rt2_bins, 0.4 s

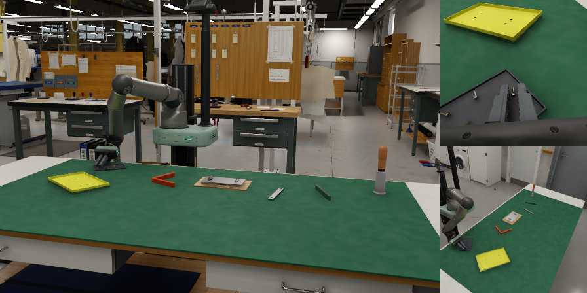R 411 -260 19, 89 1 -46, 1 -100 0, 11. Base. Camera 2297 805 532, -95 -23 -20, -24 97 1

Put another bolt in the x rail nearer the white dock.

0 128 129 126 128 128 128 206 128 128 128
